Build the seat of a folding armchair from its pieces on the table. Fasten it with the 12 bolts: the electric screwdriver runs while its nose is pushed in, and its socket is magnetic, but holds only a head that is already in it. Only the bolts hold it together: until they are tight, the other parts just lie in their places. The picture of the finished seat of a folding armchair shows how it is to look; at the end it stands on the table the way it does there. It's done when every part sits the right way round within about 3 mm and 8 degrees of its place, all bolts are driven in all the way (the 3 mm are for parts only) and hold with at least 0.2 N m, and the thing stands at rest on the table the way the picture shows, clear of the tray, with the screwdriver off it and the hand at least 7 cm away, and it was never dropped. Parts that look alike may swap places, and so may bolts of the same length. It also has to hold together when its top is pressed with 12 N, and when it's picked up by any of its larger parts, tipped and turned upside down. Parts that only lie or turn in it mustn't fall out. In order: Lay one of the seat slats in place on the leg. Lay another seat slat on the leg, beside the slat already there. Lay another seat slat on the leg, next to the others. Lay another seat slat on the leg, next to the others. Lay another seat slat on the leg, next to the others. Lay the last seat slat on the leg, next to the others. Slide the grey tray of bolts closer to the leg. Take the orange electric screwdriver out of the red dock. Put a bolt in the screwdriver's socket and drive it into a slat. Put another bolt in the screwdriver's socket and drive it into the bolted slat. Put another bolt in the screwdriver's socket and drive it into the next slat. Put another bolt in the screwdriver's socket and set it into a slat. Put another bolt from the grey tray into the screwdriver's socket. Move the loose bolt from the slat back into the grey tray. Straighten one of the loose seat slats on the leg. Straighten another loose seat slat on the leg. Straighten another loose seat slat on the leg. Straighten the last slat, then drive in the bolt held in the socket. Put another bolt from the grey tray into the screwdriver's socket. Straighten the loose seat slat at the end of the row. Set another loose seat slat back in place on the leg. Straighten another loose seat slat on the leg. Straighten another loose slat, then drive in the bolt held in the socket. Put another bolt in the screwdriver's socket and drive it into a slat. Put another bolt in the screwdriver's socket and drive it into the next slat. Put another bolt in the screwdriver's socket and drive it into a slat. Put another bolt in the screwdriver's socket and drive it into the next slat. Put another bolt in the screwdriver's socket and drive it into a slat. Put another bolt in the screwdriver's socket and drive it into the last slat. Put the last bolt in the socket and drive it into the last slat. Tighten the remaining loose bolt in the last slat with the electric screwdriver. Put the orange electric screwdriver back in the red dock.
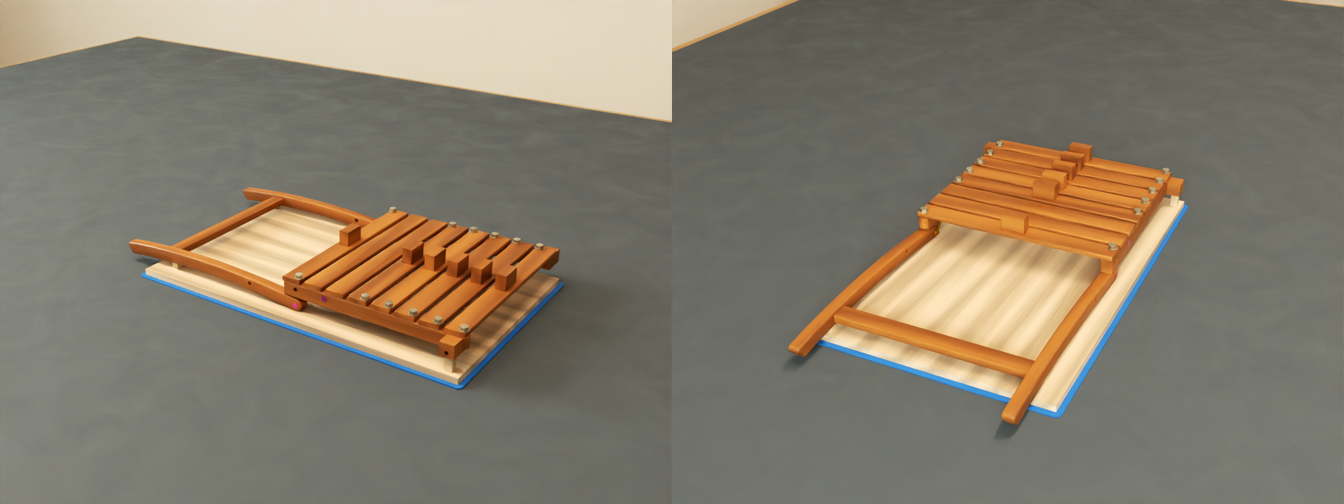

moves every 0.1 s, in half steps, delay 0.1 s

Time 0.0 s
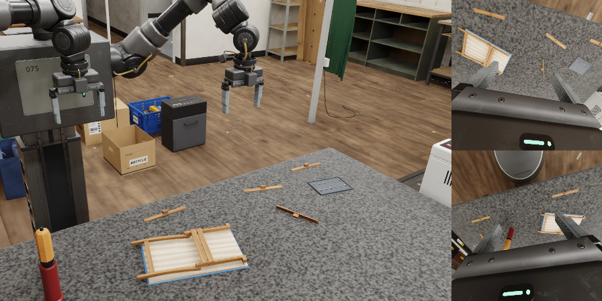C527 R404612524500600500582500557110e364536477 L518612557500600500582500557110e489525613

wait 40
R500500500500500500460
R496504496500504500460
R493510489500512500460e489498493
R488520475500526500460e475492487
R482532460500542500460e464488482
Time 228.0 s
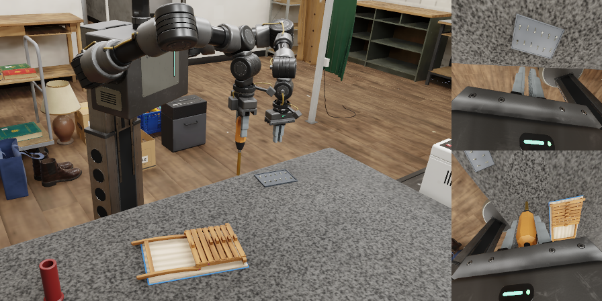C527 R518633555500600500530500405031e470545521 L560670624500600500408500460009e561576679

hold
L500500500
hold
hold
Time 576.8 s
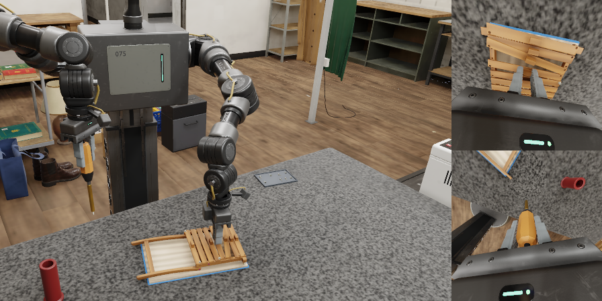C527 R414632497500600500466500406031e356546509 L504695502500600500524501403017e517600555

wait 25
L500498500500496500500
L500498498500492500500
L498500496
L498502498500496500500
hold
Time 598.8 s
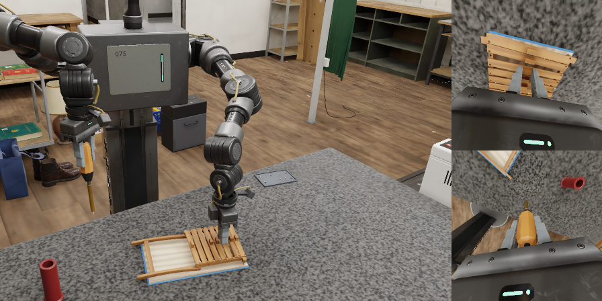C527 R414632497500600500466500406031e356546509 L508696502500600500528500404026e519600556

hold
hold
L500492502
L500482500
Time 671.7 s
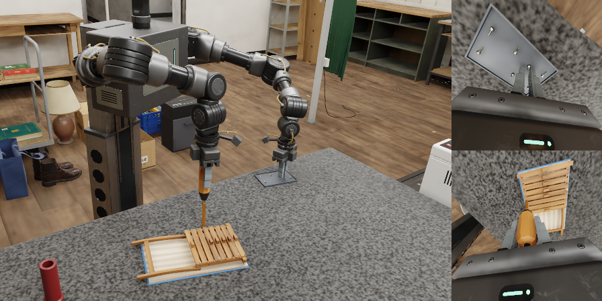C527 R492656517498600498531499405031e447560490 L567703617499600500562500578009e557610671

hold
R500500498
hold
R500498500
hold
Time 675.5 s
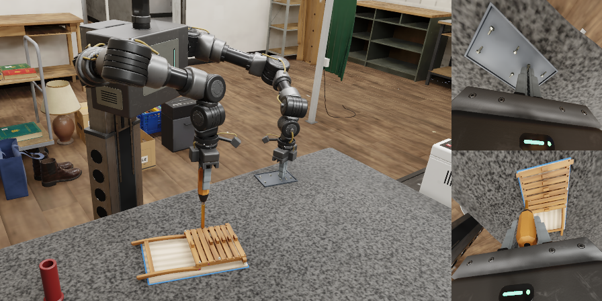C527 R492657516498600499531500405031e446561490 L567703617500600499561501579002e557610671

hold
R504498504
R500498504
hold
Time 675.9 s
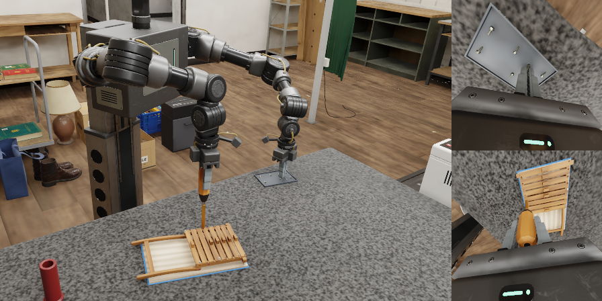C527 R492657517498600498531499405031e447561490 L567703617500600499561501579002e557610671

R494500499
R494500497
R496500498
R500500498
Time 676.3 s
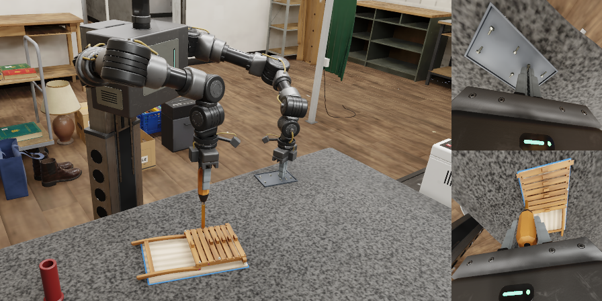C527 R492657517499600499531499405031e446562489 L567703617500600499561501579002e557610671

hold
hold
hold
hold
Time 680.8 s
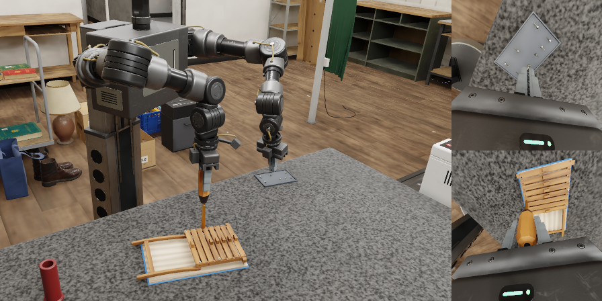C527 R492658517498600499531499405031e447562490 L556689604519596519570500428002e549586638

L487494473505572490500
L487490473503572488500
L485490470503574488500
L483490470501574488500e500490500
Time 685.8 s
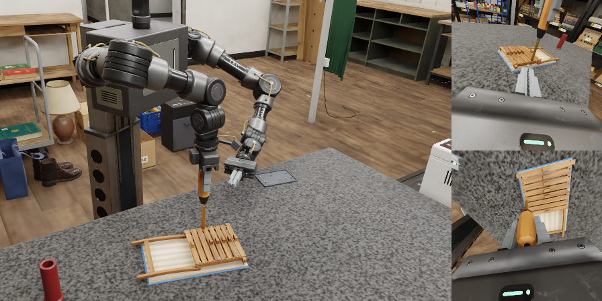C527 R492659517498600499531500405031e447562489 L514679554468516407406500533002e550629666

R502462502
R503456508
R510448521
R515430534
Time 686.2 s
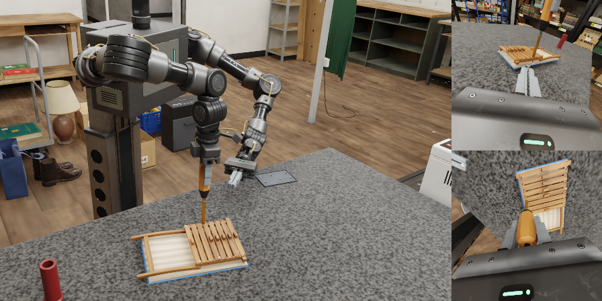C527 R493653517497600499531500405031e446559491 L514679554468516407406500533002e550629666

R526414543e515440534
R533414554
R542428566
R549454577
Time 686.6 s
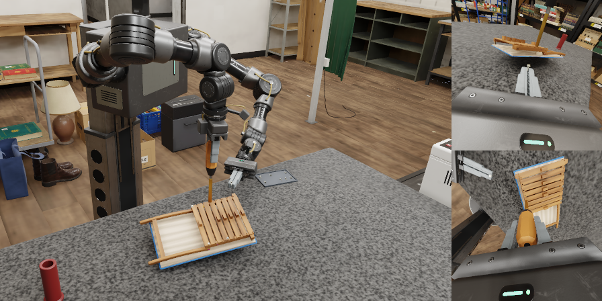C527 R498637526497600500531500405031e449549496 L514679554468516407406500533002e550628666

R552474586
R549490591e564490565
R544498585
R539502572
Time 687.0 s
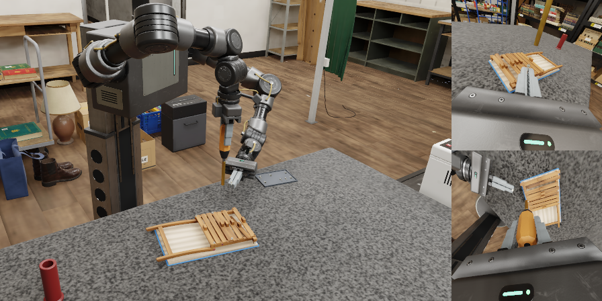C527 R509633546497600499531500405031e464544511 L514680554468516407406500533002e550629666

R531504553
R520506538
R512506523
hold
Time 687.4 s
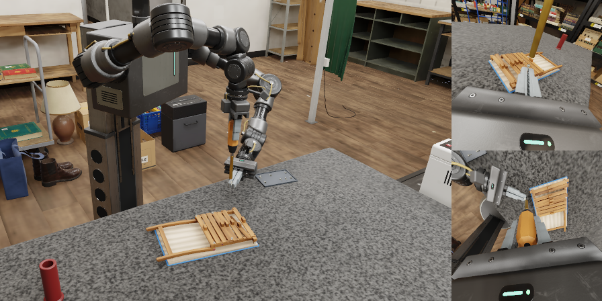C527 R514634554497600499531500405031e470546518 L514679554468516407406500533002e550629666

hold
hold
hold
hold
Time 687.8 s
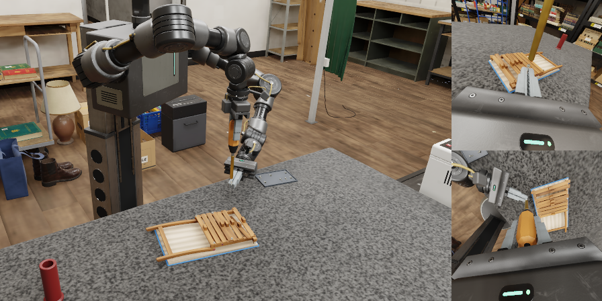C527 R514634554497600499531500405031e470546518 L514679554468516407406500533002e550629666

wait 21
R500502500
R500508498
R500510496
R500508496 L500498500
R500506498
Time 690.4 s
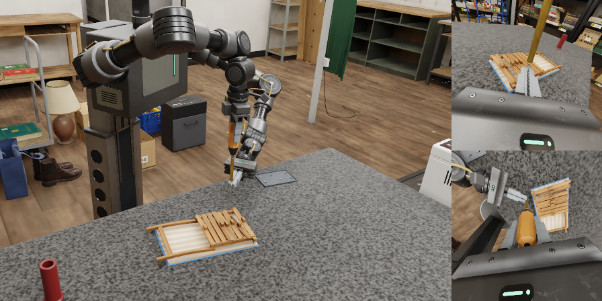C527 R514636554497600499531500405031e471547517 L514679554468516407406500533002e550629666

R498504502
R498502504
R497500506
R498500504
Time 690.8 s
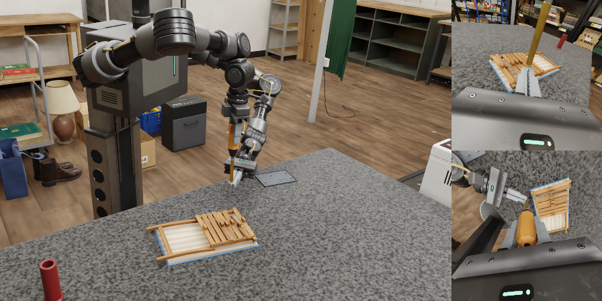C527 R514637554497600499531500405031e471548517 L514679554468516407406500533002e550629666

R496500500
R498500498
R500500498
R502502502
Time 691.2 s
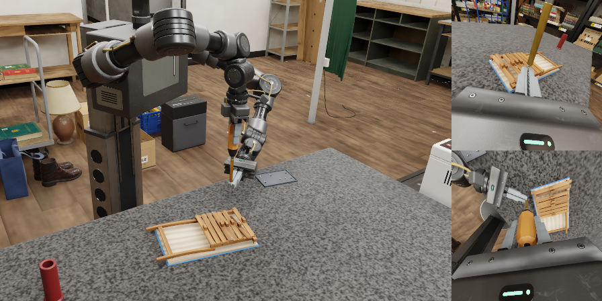C527 R513637554497600499531500405031e471548517 L514680554468516407406500533002e550629666

R501502506
R498500504
R496500500
R499502494
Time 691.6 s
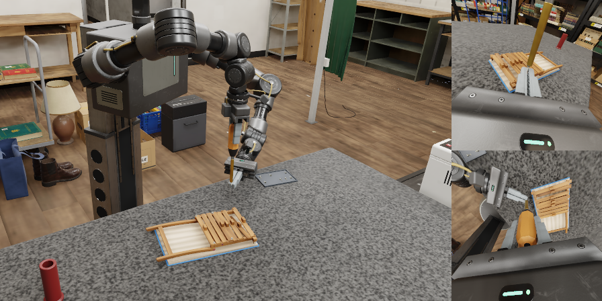C527 R514637555498600499531499405031e471548517 L514680554468516407406500533002e550629666

R503504494
R504504500
R503504508
R499504506
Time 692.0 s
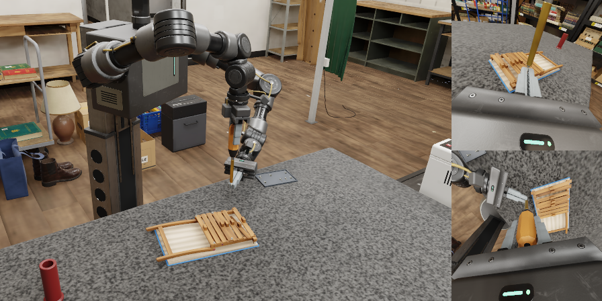C527 R514638554497600499531500405031e472548518 L514680554468517407406500533002e550629666

R496504500
R497504492
R501502490
R503502492
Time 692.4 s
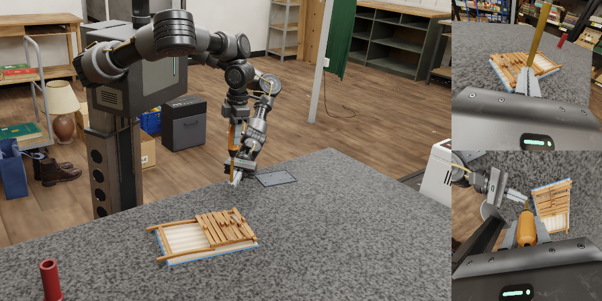C527 R514638554497600500531501405031e471549517 L514680554468517407405500533002e550629666

hold
hold
hold
hold
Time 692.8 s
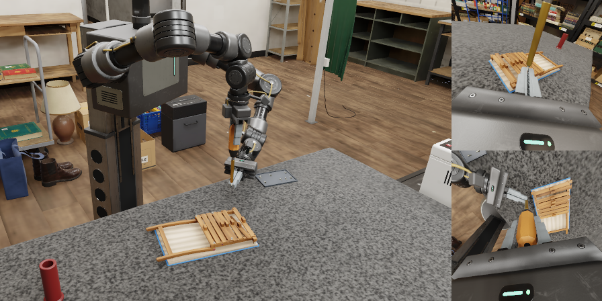C527 R514638554497600500531501405031e471549516 L514680554468517407405500533002e550629666

hold
hold
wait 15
R498502500
R498502504
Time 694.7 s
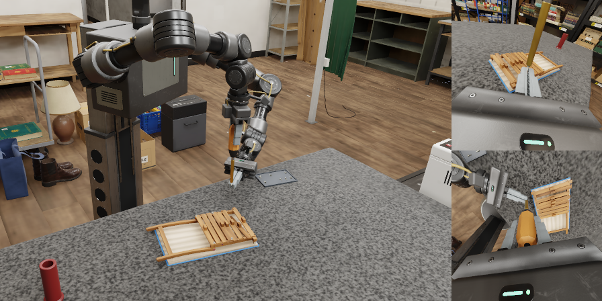C527 R514638554497600500531501405031e471549516 L514680554468517407405500533002e550629666

R497504506
R498510504
R498510502
R498510500
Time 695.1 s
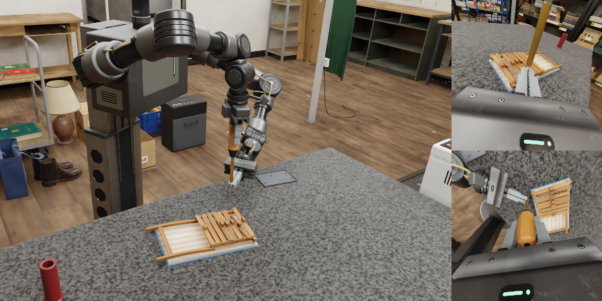C527 R514638554497600499531500405031e471549517 L514680554468517407406500533002e550629666

L500494498492500501500
R498506498 L498492498483500504500
L498490498477500508500
L498488498475498510500
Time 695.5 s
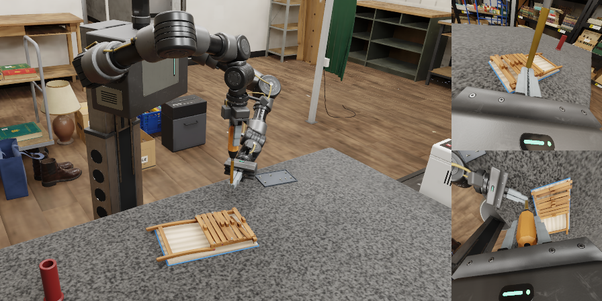C527 R514639554498600499531500405031e471549517 L514679554467511406406500533002e548633667

L500490500481498508500
hold
R498500500 L500494500
R498496500
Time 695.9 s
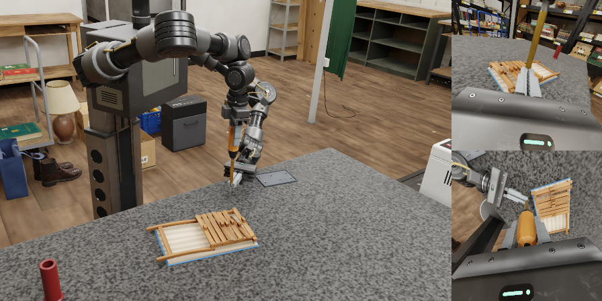C527 R514639554498600499531500405031e471549517 L514679554468501405405500532002e545637667

R498496500
L500498500498500500500
L500498500
hold
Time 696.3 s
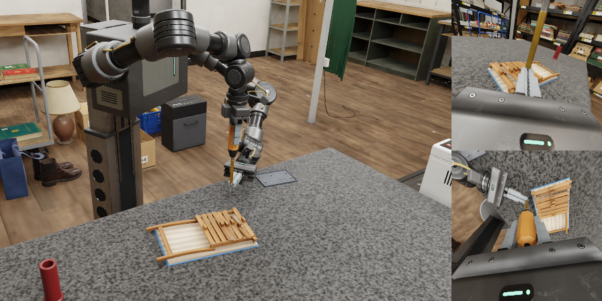C527 R514638554498600499531500405031e471549517 L514678554468500405405500532002e545638667

hold
hold
hold
hold
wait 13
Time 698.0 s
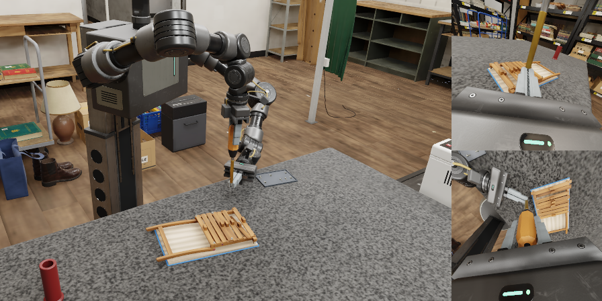C527 R514638554498600499531500405031e471549517 L514678554468500405405500532002e545638667

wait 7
L500498500500500500514
L500498500500500500510
hold
hold
R500496500 L498498504
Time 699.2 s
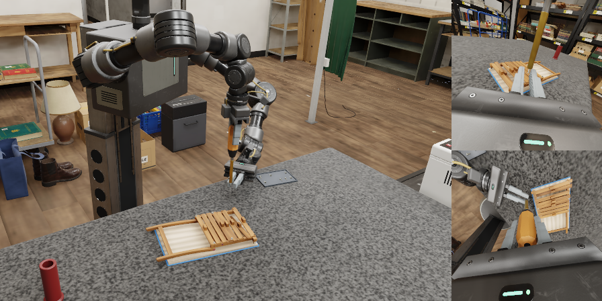C527 R513638554497600499531500405031e471549517 L514678554468500405405500532012e545637667

R500486498 L502502516
R499476494e490478503 L509508529500498500496
R497476486 L522514544508494499500
R497484472 L531514549519486496500e524468543
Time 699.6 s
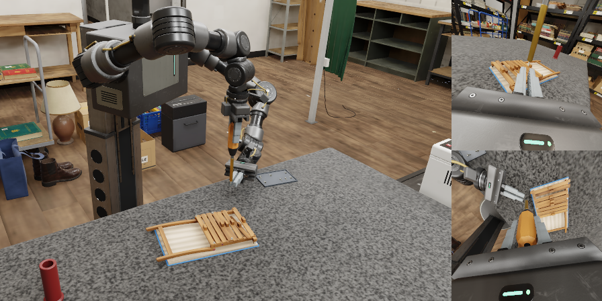C527 R513636553497600499531500405031e470547517 L515679557469501405405500531006e546637670

R495500447 L546510547533472491500
R491514425 L556506540545462490500
R489522410 L561504536555456493500
R490522404 L559504536557454498500
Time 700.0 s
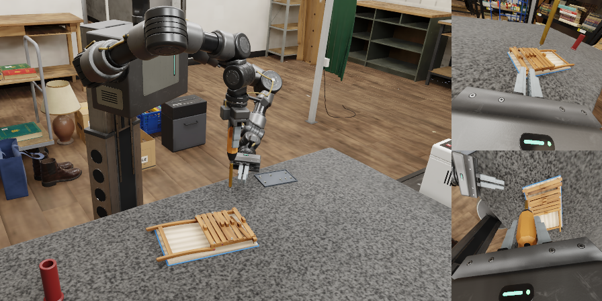C527 R512637540497600499531500405031e464548509 L526681567493530405400499507006e553624680

R492520403 L558502540558452502500e530408483
R492518403 L558502542556450506500
R492520403 L558502540549448509500
R490522402 L554504540545444511500
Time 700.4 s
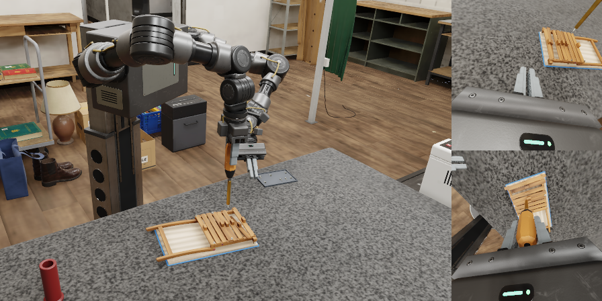C527 R511642520497600499531500405031e458552501 L538682575520563425404498474006e558607675

R488522402 L550506541541440514500
R488522402e476514477 L548504541534434518500e486432396
R490524400 L544506541530430519500
R493524405 L540504538524428519500
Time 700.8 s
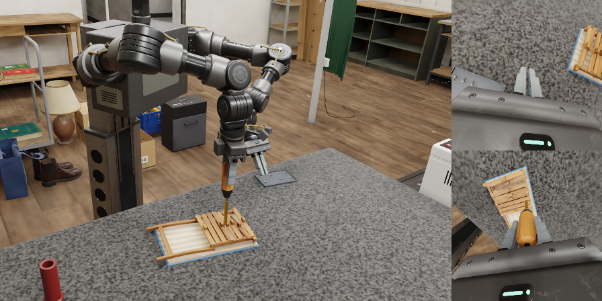C527 R509647500497600499531500405031e453555496 L547683584537581454423498436006e557594658

R496526421 L535506534518428518500
R496528437 L531510531515426516500
R498524460e499530488 L525512529513424515500e473484433
R496518478 L521514526509424515500e472476439
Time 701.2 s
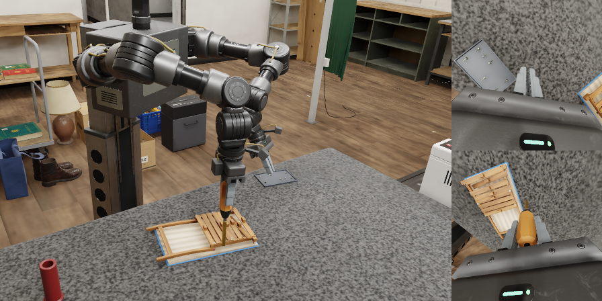C527 R508653487497600499531500405031e452561493 L553685590543589482463499407006e553592645

R497508492e499516494 L522512524504424517500e475474449
L519512526502426516500
L517512528500426516500e488496479
L517506526499426514500e491494485
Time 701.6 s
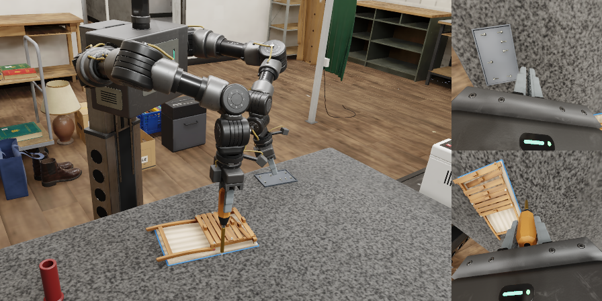C527 R508654485497600499531500405031e452563492 L557687595535593505514500401006e549589639

L518510524497426514500
L518512522495428514500e503516506
L520508518493428513500e505504509
L522506518491428511500
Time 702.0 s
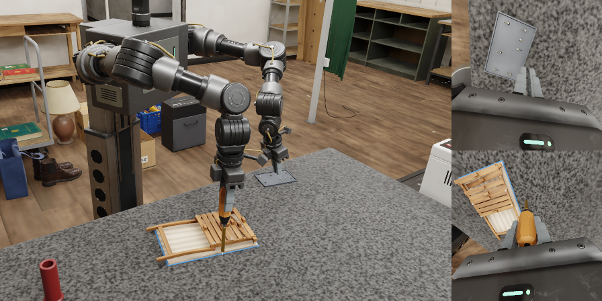C527 R508654485497600499531500405031e452563492 L561689599521596516561500420006e549590639

L520504518489426511500e512508521
L518502518487428509500e512500525
Re502498500 L516508518487428507500
L518510516487428505500e516516538
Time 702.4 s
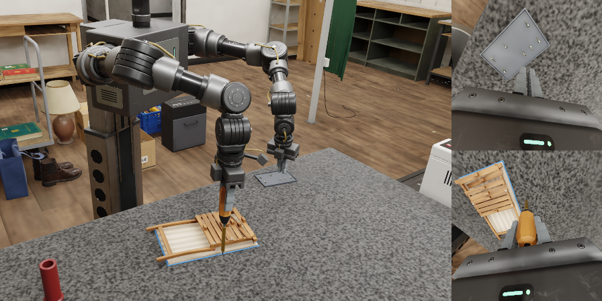C527 R508654486497600499531500405031e452562492 L565690602507599515592500461006e552591644

Re498506502 L520512516485428505500
L525504515484430502500
L522506516484428500500
L520512516486432499500
